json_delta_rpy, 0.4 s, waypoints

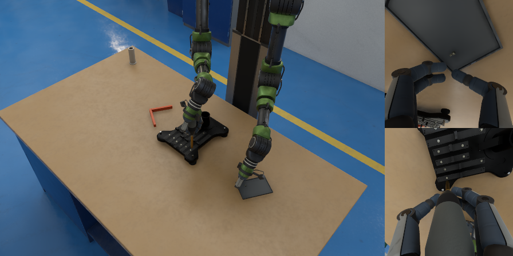R 476 99 183, -5 -2 -100, -99 12 4, 19, tips 0 -22 144, 12 13 146, -12 14 147. L 439 377 20, -6 -20 -98, 97 22 -11, 9, tips 0 13 129, 12 -12 130, -12 -12 130. Base. Camera 1298 857 1330, -52 -48 -71, -69 72 2

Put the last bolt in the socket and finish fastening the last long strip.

{"right": {"position": {"x": -0.2, "y": 0.1, "z": 1.1}, "grip": 0.03, "thumb": {"thumb_x": 0.0, "thumb_y": 22.3, "thumb_z": -9.6}, "index": {"index_x": 0.0, "index_y": -16.1, "index_z": -7.1}, "middle": {"middle_x": 0.0, "middle_y": -21.1, "middle_z": -10.1}}, "left": {"position": {"x": -3.8, "y": 17.4, "z": -6.5}, "rotation": {"roll": -0.2, "pitch": 0.1, "yaw": 2.1}, "thumb": {"thumb_x": 0.0, "thumb_y": 0.2, "thumb_z": 0.1}, "index": {"index_x": 0.0, "index_y": -0.4, "index_z": 0.5}, "middle": {"middle_x": 0.0, "middle_y": -0.5, "middle_z": 0.4}}}
